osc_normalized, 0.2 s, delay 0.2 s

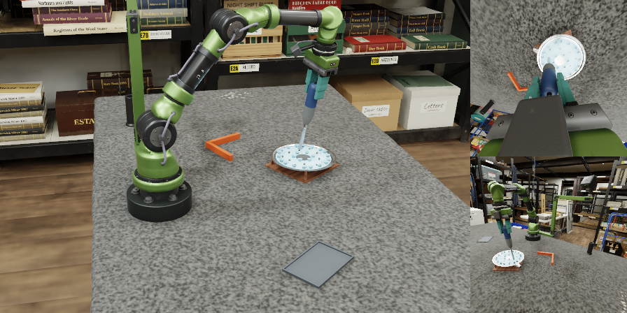R 471 165 993, -7 15 -99, 34 -92 -17, 34. Camera -90 -1337 1534, 19 88 -43, 98 -21 1

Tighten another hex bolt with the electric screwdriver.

[-0.021, 0.032, 0.002, -0.026, -0.039, 0.138, 1.00]
